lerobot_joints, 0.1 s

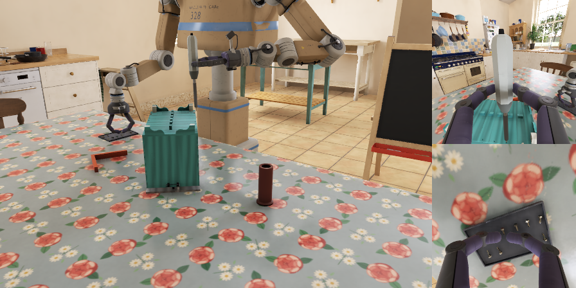R joints 12 -1 0 71 4 -83 23, 374 -282 14, 0 0 -100, 89 -46 0, 7, tips 0 -12 130, 0 11 130. L joints -17 43 -3 125 -18 -1 131, 414 218 358, 77 -63 -8, -63 -78 0, 23, tips 0 20 145, 0 -19 146. Torso joints 636. Base. Camera 1268 1015 494, -72 -61 -33, -64 77 -1
{"right_j1.pos": 12.1, "right_j2.pos": -0.5, "right_j3.pos": 0.2, "right_j4.pos": 71.1, "right_j5.pos": 4.3, "right_j6.pos": -83.2, "right_j7.pos": 23.0, "right_grip.pos": 6, "right_thumb_x.pos": 0.0, "right_thumb_y.pos": -12.5, "right_thumb_z.pos": 129.5, "right_index_x.pos": 0.0, "right_index_y.pos": 11.5, "right_index_z.pos": 130.4, "left_j1.pos": -16.7, "left_j2.pos": 43.3, "left_j3.pos": -3.0, "left_j4.pos": 125.2, "left_j5.pos": -18.5, "left_j6.pos": -0.8, "left_j7.pos": 130.7, "left_grip.pos": 18, "left_thumb_x.pos": 0.0, "left_thumb_y.pos": 20.3, "left_thumb_z.pos": 145.4, "left_index_x.pos": 0.0, "left_index_y.pos": -19.4, "left_index_z.pos": 146.2, "t1.pos": 636.0, "forward.pos": 0.0, "left.pos": 0.0, "turn_left.pos": 0.0}

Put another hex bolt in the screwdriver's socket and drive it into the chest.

{"right_j1.pos": 11.9, "right_j2.pos": -0.6, "right_j3.pos": 0.1, "right_j4.pos": 70.7, "right_j5.pos": 4.4, "right_j6.pos": -82.4, "right_j7.pos": 23.1, "right_grip.pos": 6, "right_thumb_x.pos": 0.0, "right_thumb_y.pos": -12.6, "right_thumb_z.pos": 129.7, "right_index_x.pos": 0.0, "right_index_y.pos": 11.6, "right_index_z.pos": 130.3, "left_j1.pos": -16.5, "left_j2.pos": 43.0, "left_j3.pos": -3.2, "left_j4.pos": 124.6, "left_j5.pos": -18.3, "left_j6.pos": -0.5, "left_j7.pos": 130.3, "left_grip.pos": 6, "left_thumb_x.pos": 0.0, "left_thumb_y.pos": -5.4, "left_thumb_z.pos": 133.9, "left_index_x.pos": 0.0, "left_index_y.pos": 20.1, "left_index_z.pos": 122.4, "t1.pos": 636.0, "forward.pos": 0.0, "left.pos": 0.0, "turn_left.pos": 0.0}
